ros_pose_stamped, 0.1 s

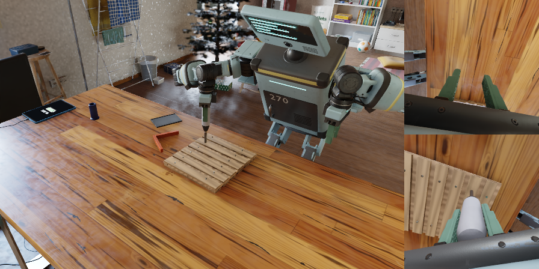R 426 -253 165, 0 0 -100, -88 -48 0, 37. L 432 280 267, -1 0 -100, 100 -4 -1, 41. Base. Camera 1400 457 818, -68 -51 -53, -60 80 1
right_pose: {position: {x: 0.4265, y: -0.2528, z: 0.1652}, orientation: {x: 0.860, y: -0.509, z: 0.000, w: 0.001}}
right_gripper: {position: 0.0373}
left_pose: {position: {x: 0.4317, y: 0.2797, z: 0.2665}, orientation: {x: -0.721, y: -0.693, z: 0.004, w: 0.000}}
left_gripper: {position: 0.0415}
base: {forward: 0.0000, left: 0.0000, turn_left: 0.000}

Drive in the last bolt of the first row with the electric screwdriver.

right_pose: {position: {x: 0.4261, y: -0.2529, z: 0.1642}, orientation: {x: 0.860, y: -0.510, z: -0.002, w: 0.000}}
right_gripper: {position: 0.0271}
left_pose: {position: {x: 0.4318, y: 0.2793, z: 0.2668}, orientation: {x: -0.720, y: -0.694, z: 0.003, w: 0.000}}
base: {forward: 0.0000, left: -0.0002, turn_left: 0.000}
